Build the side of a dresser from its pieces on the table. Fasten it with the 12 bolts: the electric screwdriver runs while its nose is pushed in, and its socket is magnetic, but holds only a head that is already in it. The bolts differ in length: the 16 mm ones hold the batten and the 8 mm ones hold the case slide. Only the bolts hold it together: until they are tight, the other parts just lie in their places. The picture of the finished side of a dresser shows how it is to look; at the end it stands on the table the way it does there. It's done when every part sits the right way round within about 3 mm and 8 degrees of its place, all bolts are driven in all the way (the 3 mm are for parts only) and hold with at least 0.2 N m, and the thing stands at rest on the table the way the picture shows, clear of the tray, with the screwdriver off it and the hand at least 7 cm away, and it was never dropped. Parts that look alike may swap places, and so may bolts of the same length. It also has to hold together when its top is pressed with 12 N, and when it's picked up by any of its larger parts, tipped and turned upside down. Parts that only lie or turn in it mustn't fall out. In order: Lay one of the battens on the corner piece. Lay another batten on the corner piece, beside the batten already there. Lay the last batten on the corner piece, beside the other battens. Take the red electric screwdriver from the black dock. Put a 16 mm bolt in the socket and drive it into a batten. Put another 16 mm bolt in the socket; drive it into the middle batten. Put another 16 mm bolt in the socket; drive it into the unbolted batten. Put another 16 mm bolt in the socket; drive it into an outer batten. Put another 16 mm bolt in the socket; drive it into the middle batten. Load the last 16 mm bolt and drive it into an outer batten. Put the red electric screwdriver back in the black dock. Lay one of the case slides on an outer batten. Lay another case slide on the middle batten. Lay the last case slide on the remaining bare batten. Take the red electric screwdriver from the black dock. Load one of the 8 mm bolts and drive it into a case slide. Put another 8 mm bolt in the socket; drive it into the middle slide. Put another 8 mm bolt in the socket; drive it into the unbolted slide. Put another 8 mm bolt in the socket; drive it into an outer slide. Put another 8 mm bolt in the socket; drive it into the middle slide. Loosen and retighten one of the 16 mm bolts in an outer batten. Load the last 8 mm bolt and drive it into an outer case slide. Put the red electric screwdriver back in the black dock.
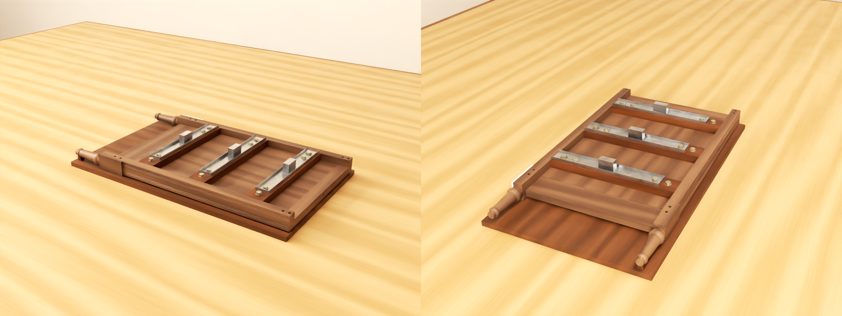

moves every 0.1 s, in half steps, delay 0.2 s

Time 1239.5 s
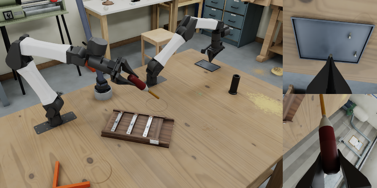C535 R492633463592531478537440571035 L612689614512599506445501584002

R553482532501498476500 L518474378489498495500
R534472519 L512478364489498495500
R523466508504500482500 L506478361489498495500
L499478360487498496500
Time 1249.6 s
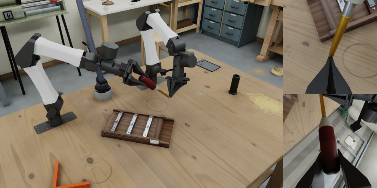C535 R502638471594526480532439572035 L530671488492589456432528568002

L497498500501504501500
L496498499491492497500
L497498497491490497500
L499498499
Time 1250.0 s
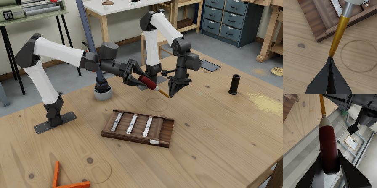C535 R502638471594526479532439572035 L530671488485592464438520576002

L499498499497500500500
hold
hold
hold
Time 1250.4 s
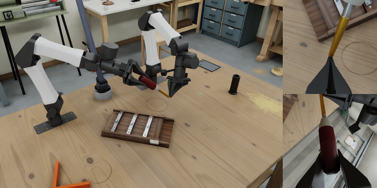C535 R502638471594526479532439572035 L530671488488591460435523572002

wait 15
L500500500
hold
hold
hold
hold
hold
hold
hold
hold
hold
hold
hold
hold
hold
hold
L501500501
L503500503
L503500503
L501500501
L499500501
L497498503
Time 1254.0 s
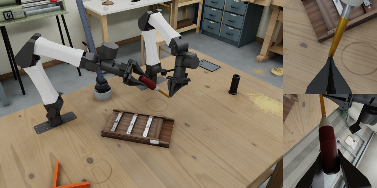C535 R502638471594526480532439572035 L530671488488591459435524573002

L499498501
L501500499
hold
L503500500
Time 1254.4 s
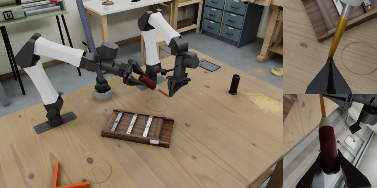C535 R502638471595526480532438572035 L530671488488591459435524572002

L501500501497494497500
L499502499491488494500
L501502499496494499500
L503498500511512505500
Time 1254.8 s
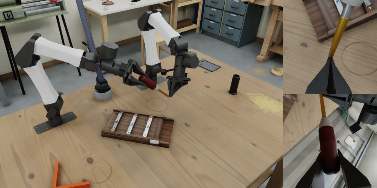C535 R502638471595526480532438572035 L530671488489590458434525571002

L501498501516518507500
L500500500504506501500
L499502499494494497500
hold
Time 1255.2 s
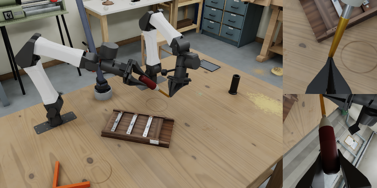C535 R502637471595526480532438572035 L530671488486592463437521575002

L501500499
hold
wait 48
L501500499500500500514
L501500499500500500509
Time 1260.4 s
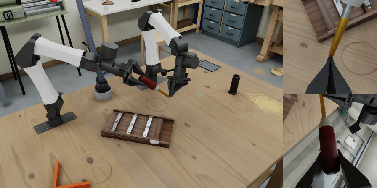C535 R502638471594526480532438572035 L530671488488591460435523572002

hold
hold
L501498501
L503496503
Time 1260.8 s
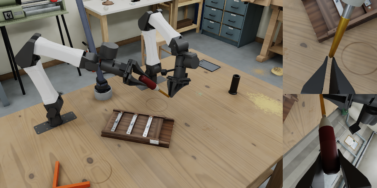C535 R502638471594526480532438572035 L530671488488591460435523573011

L503490506499502499500
L507484507497508497500
R515460496498500487500 L506480503496522496503
R521460484490498496500 L503482489493536493500
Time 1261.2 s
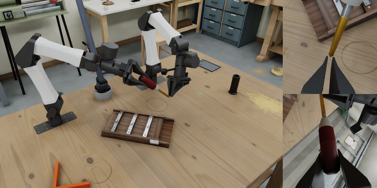C535 R502638471594526480532438572035 L530670488488591460436524573011

R525462474482494505500 L494488472490550487497
R528464463473490516500 L487496456486562483500
R526468453466486526500 L477502447481570482497
R520470439462480533500 L471508441480574481500
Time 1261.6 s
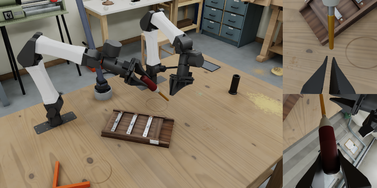C535 R504637468592532480535449578035 L530667485484590459458532585011

R512472433462476536500 L467514437477576481500
R503472433465474533500 L464516437477574481500
R498476439471476530500 L461520437476574482497
R498486445478478523500 L459524438476572482500
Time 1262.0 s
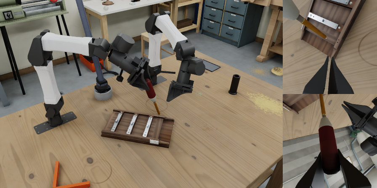C535 R504636456582555481535480592035 L525669474475587457506546589007

R501494456485482516500 L458528440474572481506
R507500470490488504500 L458532440473572482500
R512500479494494497500 L458538440473570482497
R515498484 L460548447474562486500
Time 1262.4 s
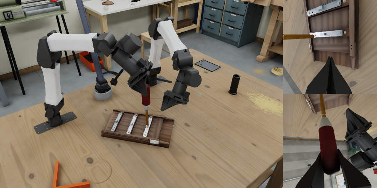C535 R501637447571569483524499597035 L517674463466584458551554567002

R517494488 L465552458480548489500
R515490493 L474550472487532493500
R515488493 L486540483493520496500
L494530492496510499500
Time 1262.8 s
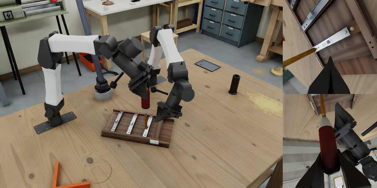C535 R501640445570570484522500597035 L510683454458582460575556535000

R515484496 L499520496
hold
hold
hold
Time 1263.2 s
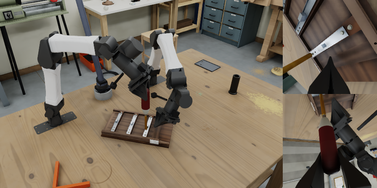C535 R501640445570570484523500597035 L509688452457581461578556529000

hold
hold
hold
hold
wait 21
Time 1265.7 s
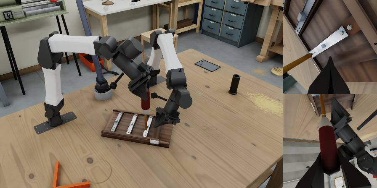C535 R501640445570570484523500597035 L509688452457581461578556529000

hold
hold
hold
hold
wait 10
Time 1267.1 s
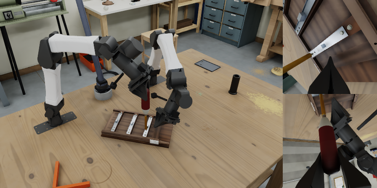C535 R501640445570570484523500597035 L509688452457581461578556529000

hold
hold
hold
hold
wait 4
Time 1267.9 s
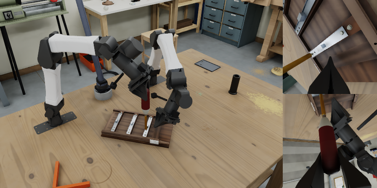C535 R501640445570570484523500597035 L509688452457581461578556529000

hold
hold
hold
hold
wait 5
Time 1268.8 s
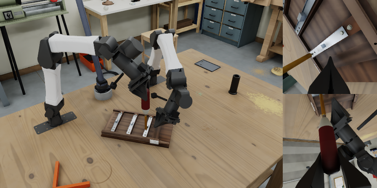C535 R501640445570570484523500597035 L509688452456581461578556529000

hold
hold
hold
hold
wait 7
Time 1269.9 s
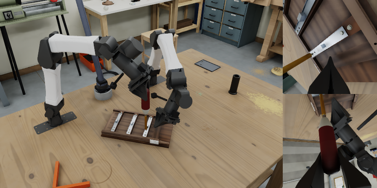C535 R501640445570570484523500597035 L509688452456581461578556529000

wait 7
R515486493
R514490488
R514492491
R514488494
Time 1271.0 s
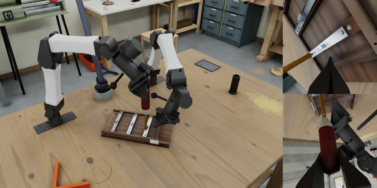C535 R501641445570570484522500597035 L509688452456581461578556529000

R515486496
R515486496
R514486497
R514486497
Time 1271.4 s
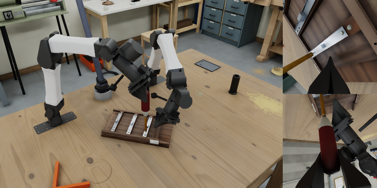C535 R501642444569570484523500597035 L509688452456581461578556529000

hold
hold
hold
hold
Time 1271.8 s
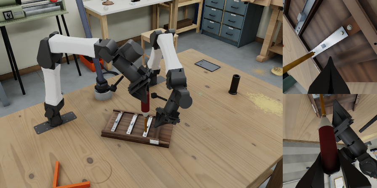C535 R501643444569570484523500597035 L509688452456581461578556529000

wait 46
R514480494
hold
R516482498
hold
R514484494
hold
hold
R515484496
hold
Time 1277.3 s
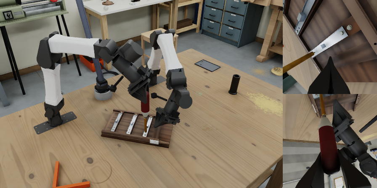C535 R501643444569570484522500597035 L509688452456581461578556529000

R514484497
R513486496
R511490494498500493500
R510492496
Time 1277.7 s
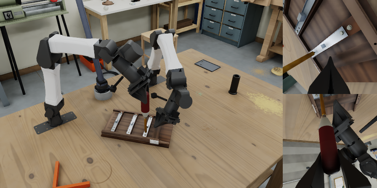C535 R501643444570570484522500597035 L509688452456581461578556529000

R510494496499500496500
R507496496
R507496496
hold
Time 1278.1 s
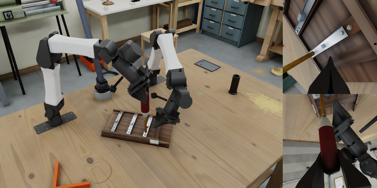C535 R501643444570570484522499597035 L509688452456581461578556529000

R507496496499500499500
hold
hold
R506496497
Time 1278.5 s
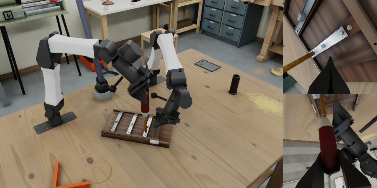C535 R501643443570570485522499597035 L509688452456581461578556529000

hold
hold
hold
hold
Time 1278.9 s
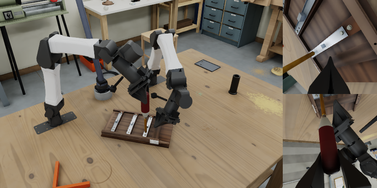C535 R501643443570570485522499597035 L509688452456581461578556529000

hold
hold
hold
hold
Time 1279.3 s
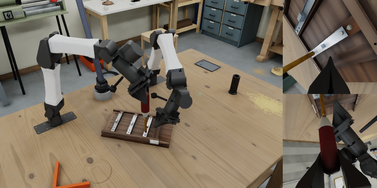C535 R501643443570570485522499597035 L509688452456581461578556529000

hold
hold
hold
hold
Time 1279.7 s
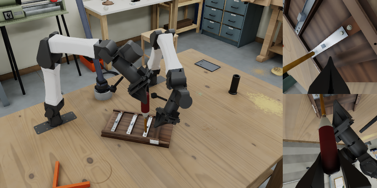C535 R501643443570570485522499597035 L509688452456581461578556529000

hold
hold
hold
hold
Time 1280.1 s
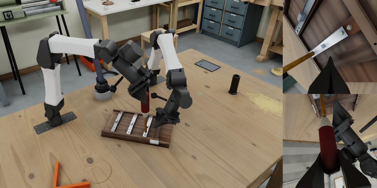C535 R501643443570570485522499597035 L509688452456581461578556529000

hold
hold
hold
hold
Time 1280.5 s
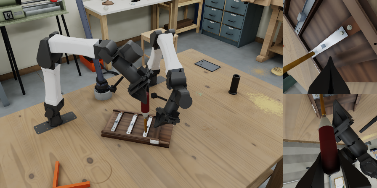C535 R501643443570570485522499597035 L509688452456581461578556529000

hold
hold
hold
hold
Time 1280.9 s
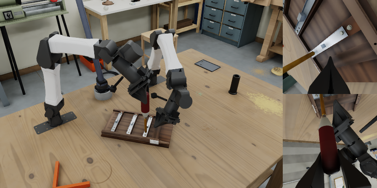C535 R501643443570570485522499597035 L509688452456581461578556529000

hold
hold
hold
hold
